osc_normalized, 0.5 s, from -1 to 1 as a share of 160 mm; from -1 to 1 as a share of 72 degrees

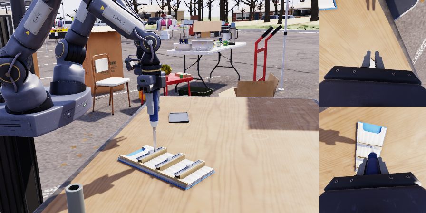R 529 -134 943, 2 -1 -100, 28 96 -1, 30. L 423 169 932, 0 0 -100, -76 65 0, 12. Base. Camera 775 -1106 1231, -22 94 -27, 98 22 -4

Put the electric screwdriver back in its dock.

[-0.002, 0.000, 0.023, 0.000, 0.000, 0.000, 1.00, 0.001, 0.003, 0.002, 0.000, 0.000, 0.000, 0.78, 0.000, 0.000, 0.000]
